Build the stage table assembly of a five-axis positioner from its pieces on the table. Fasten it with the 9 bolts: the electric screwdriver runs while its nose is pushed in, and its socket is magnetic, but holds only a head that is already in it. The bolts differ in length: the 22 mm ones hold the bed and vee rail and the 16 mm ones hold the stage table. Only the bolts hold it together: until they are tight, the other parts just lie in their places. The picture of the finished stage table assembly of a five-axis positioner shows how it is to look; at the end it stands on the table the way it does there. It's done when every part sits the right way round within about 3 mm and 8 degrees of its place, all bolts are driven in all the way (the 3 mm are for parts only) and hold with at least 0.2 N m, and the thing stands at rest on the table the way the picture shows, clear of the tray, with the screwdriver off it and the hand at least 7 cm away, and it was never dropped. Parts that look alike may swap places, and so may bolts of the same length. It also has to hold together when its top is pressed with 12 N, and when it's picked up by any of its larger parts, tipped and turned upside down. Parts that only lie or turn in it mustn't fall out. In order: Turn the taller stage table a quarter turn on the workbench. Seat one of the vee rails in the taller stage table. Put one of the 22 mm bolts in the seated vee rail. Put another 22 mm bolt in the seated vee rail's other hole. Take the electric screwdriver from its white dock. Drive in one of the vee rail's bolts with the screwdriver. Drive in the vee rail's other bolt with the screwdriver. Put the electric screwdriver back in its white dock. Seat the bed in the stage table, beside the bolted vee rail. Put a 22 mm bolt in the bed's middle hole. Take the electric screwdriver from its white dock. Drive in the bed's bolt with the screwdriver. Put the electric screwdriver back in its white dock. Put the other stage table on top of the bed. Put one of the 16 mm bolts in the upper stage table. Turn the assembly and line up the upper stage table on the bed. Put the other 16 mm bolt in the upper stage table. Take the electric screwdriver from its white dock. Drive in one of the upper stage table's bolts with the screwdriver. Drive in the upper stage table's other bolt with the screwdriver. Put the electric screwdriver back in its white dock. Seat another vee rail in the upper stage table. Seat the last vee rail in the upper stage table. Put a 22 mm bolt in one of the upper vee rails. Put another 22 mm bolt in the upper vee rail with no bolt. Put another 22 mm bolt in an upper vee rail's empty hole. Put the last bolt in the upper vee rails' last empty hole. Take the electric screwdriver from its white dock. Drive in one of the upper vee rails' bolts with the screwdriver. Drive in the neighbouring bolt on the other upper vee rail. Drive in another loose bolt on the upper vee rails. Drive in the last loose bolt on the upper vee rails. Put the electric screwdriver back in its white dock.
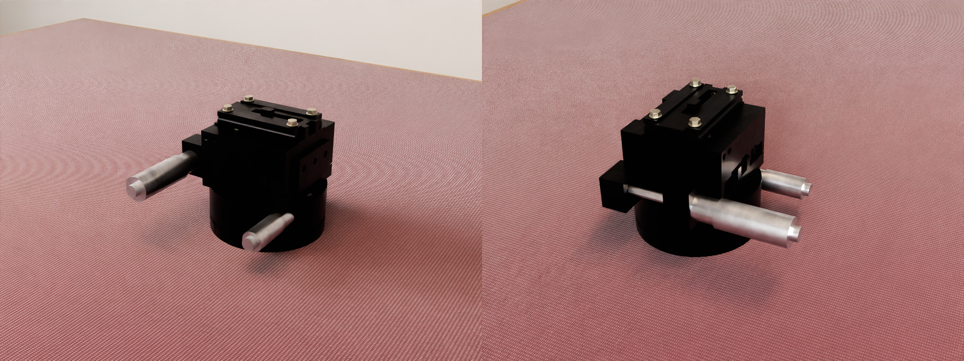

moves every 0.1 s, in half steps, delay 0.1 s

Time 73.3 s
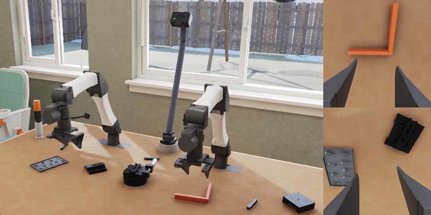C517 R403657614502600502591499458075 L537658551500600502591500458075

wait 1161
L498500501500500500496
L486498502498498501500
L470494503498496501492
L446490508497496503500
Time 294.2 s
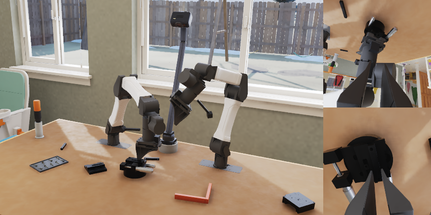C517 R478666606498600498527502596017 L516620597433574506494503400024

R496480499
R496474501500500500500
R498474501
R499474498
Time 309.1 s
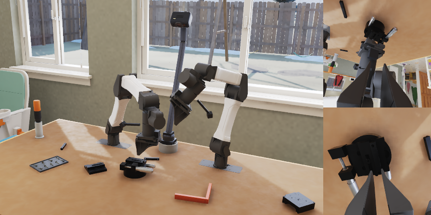C517 R478661606498600498527502596017 L516620597433574506494503400024

R471494502499504502495
R450490507499506504500
R432486510500508506500
R413484516500510508500
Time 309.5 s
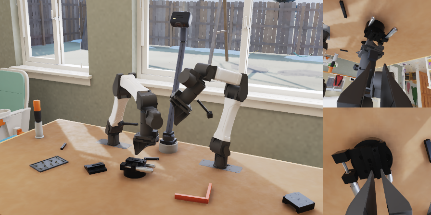C517 R474660606497600498529503596015 L516620597433574506494503400024

R397484525500510508500
R382488530501512510500
R374494534502514512503
R373502530502516514500
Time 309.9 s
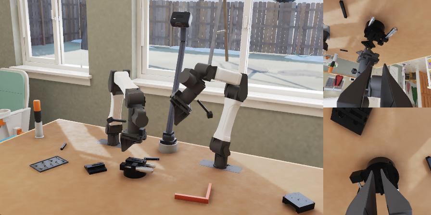C517 R457658610492600499535504594015 L516620597433574506494503400024

R375510528505518515495
R372512526507518515500
R371512529507520515500
R373510535508520514500
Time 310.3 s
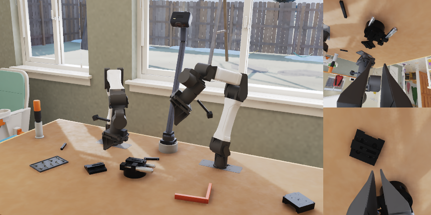C517 R436659614483599503544505590013 L516620597433574506494503400024

R374508540508520514500
R375512544510520514500
R378516546512520511500
R383522540514518510500
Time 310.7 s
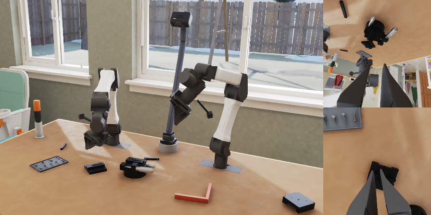C517 R414661620476597511554504584013 L516620597433574506494503400024

R386530531514518510500
R397538525515516508500
R411542523514516506500
R434542518509512503500
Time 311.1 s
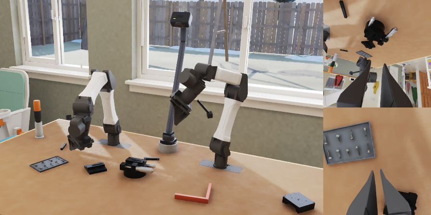C517 R395666626472594520563502578013 L516620597433574506494503400024

R459542510
R476540505
R489538503
R495530504
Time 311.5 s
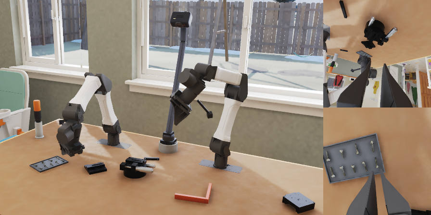C517 R386672628472593525567500575013 L516620597433574506494503400024

hold
hold
hold
hold
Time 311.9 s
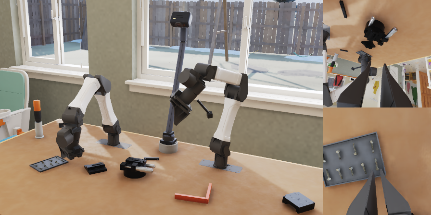C517 R386676628472593525567500575013 L516620597433574506494503400024

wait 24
R497506503
R497514503
R495522506502502501500
R495526504
R496524501
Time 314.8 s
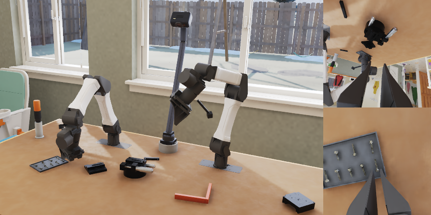C517 R386678629472592526567500574013 L516620597433574506494503400024

R496516499
R491506499
hold
hold
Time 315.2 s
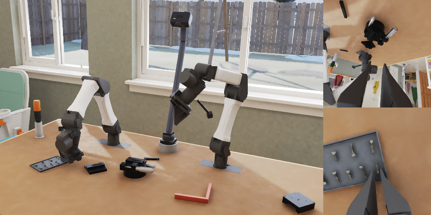C517 R385680628472592526567499574013 L516620597433574506494503400024

R494506502
R495512504
R495514504
hold
